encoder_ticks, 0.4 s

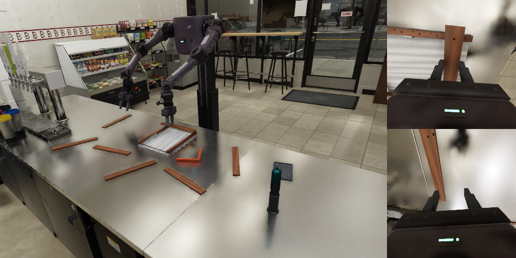R joints 35 54 -65 73 -38 -26 78, 522 -394 114, 33 -9 -94, -14 98 -14, 60. L joints 61 10 -108 50 -54 -8 -135, 497 88 72, 1 0 -100, -100 -5 0, 37. Torso joints 932. Base. Camera 1641 1214 751, -71 -57 -42, -60 80 -6
2449,2667,1306,2879,1615,1749,2933,60,2746,2161,814,2622,1435,1958,513,37,932,0,0,2048

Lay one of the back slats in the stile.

2449,2668,1306,2879,1616,1749,2933,60,2730,2143,806,2585,1450,1967,501,27,932,0,0,2048
